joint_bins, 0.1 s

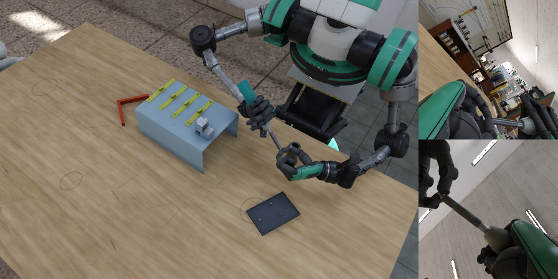R joints 86 47 -94 116 -81 -57 79, 576 -18 292, 94 10 32, -29 70 65, 0, tips 15 52 120, 23 44 123, 5 36 118, -10 39 72, -22 37 69. L joints 25 24 -9 107 107 -43 31, 545 62 207, -12 -97 22, -99 12 0, 0, tips 18 -38 106, 19 -52 108, 7 -44 68, -10 -41 61, -22 -41 55. Torso joints 157. Base. Camera 1146 260 1013, -50 -38 -78, -60 80 -1

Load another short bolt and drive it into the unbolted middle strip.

128 128 128 128 128 128 128 0 128 128 128 128 128 128 128 128 128 128 128 128 128 128 128 127 128 129 127 129 127 127 0 128 128 128 128 128 128 128 128 128 128 128 128 128 128 128 128 128 128 128
